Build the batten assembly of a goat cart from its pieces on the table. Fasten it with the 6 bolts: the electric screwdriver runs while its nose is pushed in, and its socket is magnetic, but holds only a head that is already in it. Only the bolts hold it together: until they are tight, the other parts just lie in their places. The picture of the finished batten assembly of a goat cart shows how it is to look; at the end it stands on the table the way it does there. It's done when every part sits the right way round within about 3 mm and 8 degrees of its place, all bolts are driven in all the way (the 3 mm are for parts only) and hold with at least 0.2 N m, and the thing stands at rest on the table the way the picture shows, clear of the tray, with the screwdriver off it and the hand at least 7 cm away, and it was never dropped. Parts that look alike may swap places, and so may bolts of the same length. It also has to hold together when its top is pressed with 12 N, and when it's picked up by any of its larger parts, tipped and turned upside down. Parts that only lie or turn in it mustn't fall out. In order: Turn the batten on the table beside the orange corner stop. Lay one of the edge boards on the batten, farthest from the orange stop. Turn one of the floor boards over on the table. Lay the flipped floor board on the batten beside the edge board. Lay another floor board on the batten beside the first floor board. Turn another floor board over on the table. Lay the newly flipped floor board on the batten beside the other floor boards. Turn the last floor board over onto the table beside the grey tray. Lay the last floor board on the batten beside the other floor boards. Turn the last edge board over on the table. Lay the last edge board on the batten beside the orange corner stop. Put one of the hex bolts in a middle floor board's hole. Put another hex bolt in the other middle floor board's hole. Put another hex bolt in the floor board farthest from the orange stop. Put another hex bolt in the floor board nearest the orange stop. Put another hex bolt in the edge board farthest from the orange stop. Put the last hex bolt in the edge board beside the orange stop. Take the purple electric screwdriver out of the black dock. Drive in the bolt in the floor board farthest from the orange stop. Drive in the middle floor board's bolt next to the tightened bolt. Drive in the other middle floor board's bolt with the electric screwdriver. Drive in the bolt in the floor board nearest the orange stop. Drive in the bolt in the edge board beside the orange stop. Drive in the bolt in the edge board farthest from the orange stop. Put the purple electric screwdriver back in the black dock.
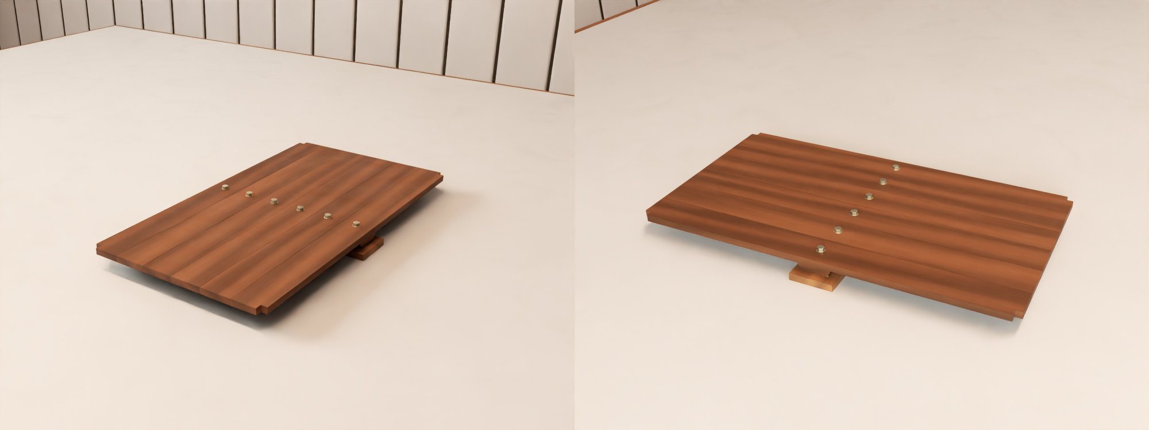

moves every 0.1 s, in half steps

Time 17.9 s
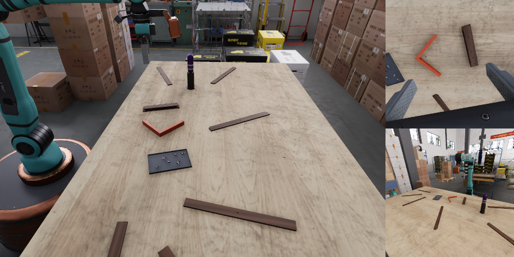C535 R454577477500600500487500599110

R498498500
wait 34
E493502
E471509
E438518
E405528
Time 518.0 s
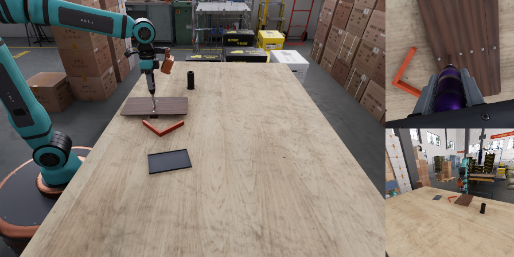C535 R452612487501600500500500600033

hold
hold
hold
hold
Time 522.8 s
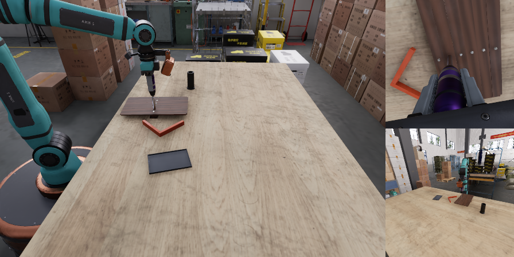C535 R452614487501600500500500600033

hold
hold
hold
R498512500
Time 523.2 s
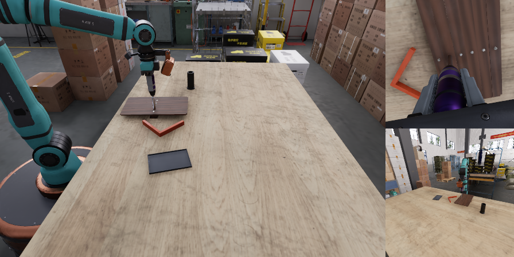C535 R452614487501600500500500600033

R498502500
R498494500
hold
R496500500
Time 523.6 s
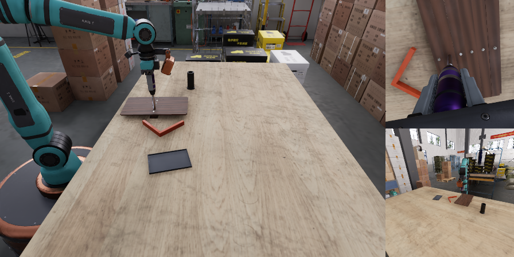C535 R453613487500600500500500600033

hold
hold
hold
hold
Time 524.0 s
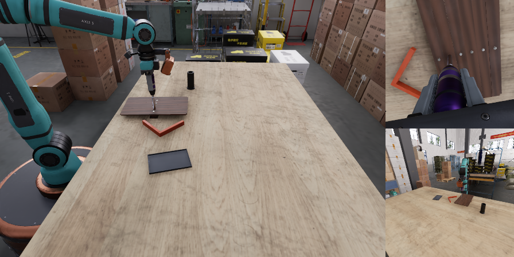C535 R452613487501600500500500600033

hold
hold
hold
hold
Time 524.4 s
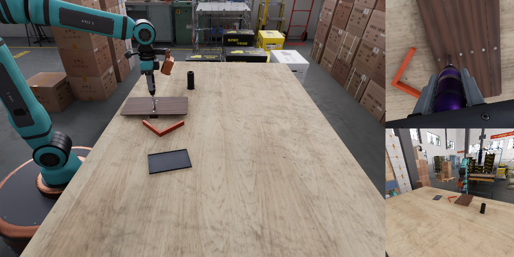C535 R452613487501600500500500600033

hold
hold
hold
hold
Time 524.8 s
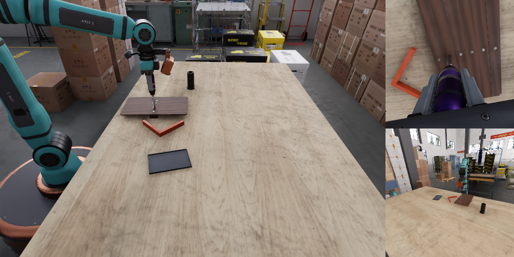C535 R452613487501600500500500600033

hold
hold
hold
hold
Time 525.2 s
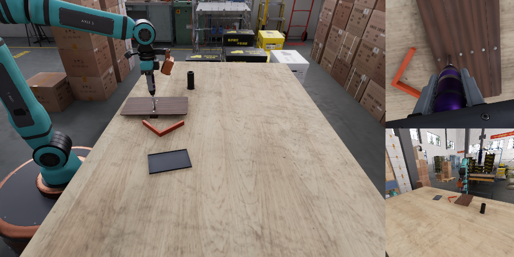C535 R452613487501600500500500600033

hold
hold
hold
hold
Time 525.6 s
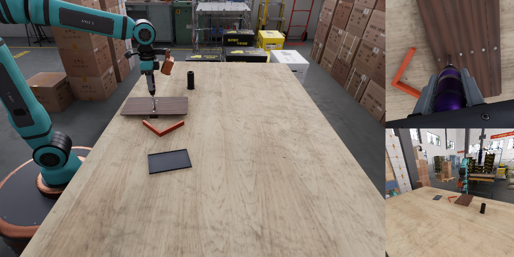C535 R452613487501600500500500600033

hold
R498500502498500500500
R498496506494500500500
R498496512488500500500
